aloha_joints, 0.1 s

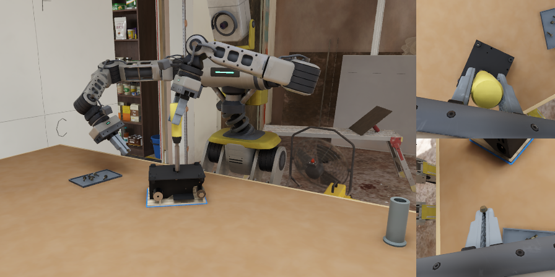R joints 88 65 -107 95 -49 67 -74, 398 -230 94, -19 63 -75, 98 5 -21, 4. L joints 90 26 -74 102 81 -88 34, 467 26 238, 27 -23 -94, -65 -76 0, 34. Torso joints 358. Base. Camera 1280 602 418, -84 -48 -23, -50 87 0
[1.567, 0.459, -1.297, 1.778, 1.419, -1.544, 0.596, 0.31, 1.544, 1.130, -1.870, 1.659, -0.848, 1.174, -1.285, 0.03, 0.358, 0.000, 0.000, 0.000]

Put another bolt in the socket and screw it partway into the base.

[1.558, 0.462, -1.301, 1.780, 1.414, -1.534, 0.594, 0.22, 1.403, 1.097, -1.777, 1.590, -0.614, 1.202, -1.556, 0.00, 0.358, 0.000, 0.000, 0.000]
